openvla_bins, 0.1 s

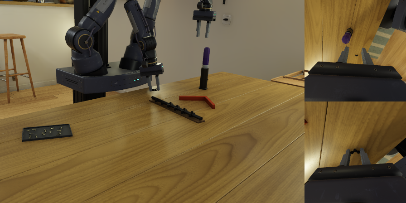R 12 -66 1469, 16 94 31, -97 8 23, 29. L 263 -349 1533, -6 95 30, -83 -21 51, 38. Base. Camera 397, 5 -95 -30

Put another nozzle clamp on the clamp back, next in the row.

128 128 128 126 114 130 59 128 128 128 128 128 128 89 128 128 128
